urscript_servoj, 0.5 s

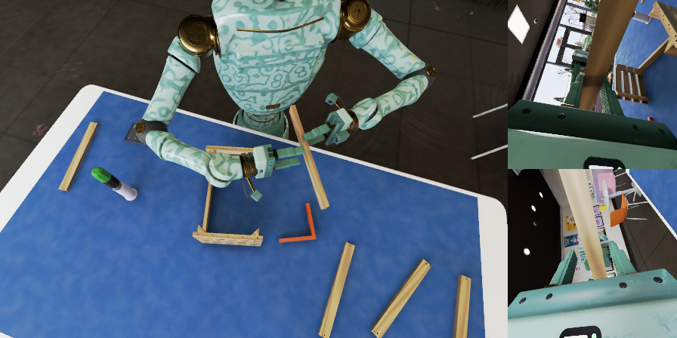R joints 58 43 -50 106 -57 50 11, 482 -33 320, 1 100 0, -1 0 -100, 56. L joints 65 51 -67 127 -78 12 -127, 438 6 320, 24 -97 0, 0 0 -100, 30. Torso joints 283. Base. Camera 743 -223 910, -39 10 -92, 21 98 2
servoj([1.0195, 0.7434, -0.8701, 1.8494, -0.9966, 0.8784, 0.1834]) # right
rq_move(125) # right
servoj([1.1364, 0.8950, -1.1728, 2.2206, -1.3610, 0.2025, -2.2178]) # left
rq_move(185) # left
set_torso([0.283])
set_base([0.000, 0.000, 0.0000])

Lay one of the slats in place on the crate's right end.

servoj([1.0408, 0.6998, -0.9052, 1.8498, -1.0266, 0.8263, 0.2309]) # right
servoj([1.1352, 0.8947, -1.1715, 2.2208, -1.3603, 0.2025, -2.2197]) # left
rq_move(208) # left
set_base([0.000, 0.000, -0.0001])
